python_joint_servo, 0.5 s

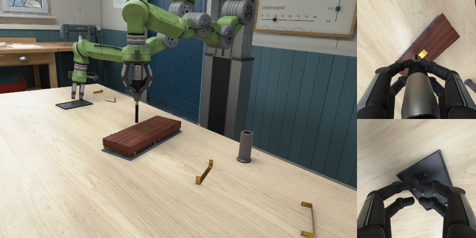R joints 9 29 26 44 33 -108 -44, 666 -303 21, 16 -6 -98, 36 93 0, 8, tips 18 -12 130, 18 12 131, -18 12 130, -18 -12 131. L joints 7 51 43 11 48 -132 12, 677 276 193, -1 0 -100, -87 49 1, 11, tips 20 14 144, 18 -13 144, -18 -11 144, -18 15 144. Torso joints 643. Base. Camera 1213 1119 423, -62 -72 -32, -76 64 5
right.servo_j([0.165, 0.511, 0.460, 0.760, 0.572, -1.888, -0.765])
right.gripper.move(0.008)
right.move_thumb(0.018, -0.012, 0.130)
right.move_index(0.018, 0.012, 0.131)
right.move_middle(-0.018, 0.012, 0.130)
right.move_ring(-0.018, -0.012, 0.131)
left.servo_j([0.129, 0.882, 0.743, 0.193, 0.840, -2.310, 0.206])
left.gripper.move(0.011)
left.move_thumb(0.020, 0.014, 0.144)
left.move_index(0.018, -0.013, 0.144)
left.move_middle(-0.018, -0.011, 0.144)
left.move_ring(-0.018, 0.015, 0.144)
torso.move(0.643)
base.move(0.000, 0.000, 0.000)

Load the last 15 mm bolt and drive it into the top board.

right.servo_j([0.163, 0.531, 0.424, 0.733, 0.536, -1.835, -0.729])
right.move_index(0.018, 0.011, 0.130)
right.move_middle(-0.018, 0.011, 0.130)
left.servo_j([0.129, 0.883, 0.746, 0.191, 0.841, -2.312, 0.208])
left.gripper.move(0.000)
left.move_thumb(0.019, -0.001, 0.137)
left.move_index(0.022, 0.010, 0.132)
left.move_middle(-0.018, 0.012, 0.131)
left.move_ring(-0.018, -0.010, 0.132)
